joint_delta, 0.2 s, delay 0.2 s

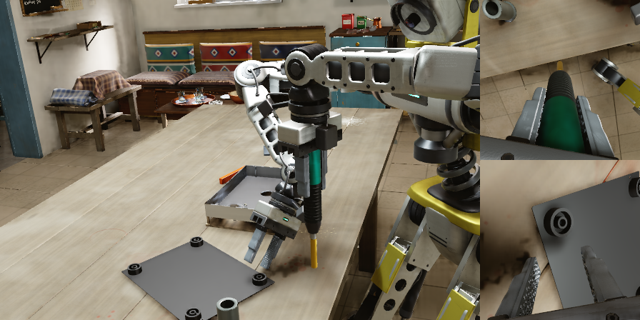R joints 92 26 -130 117 25 -56 -164, 442 -69 35, 59 19 -79, 75 24 62, 46. L joints 119 37 -104 106 -67 88 -4, 409 134 282, 0 0 -100, -93 -36 0, 31. Torso joints 382. Base. Camera 795 886 647, -31 -89 -34, -93 35 -7

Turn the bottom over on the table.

R533508508526542493494500 L485478500440493507465469
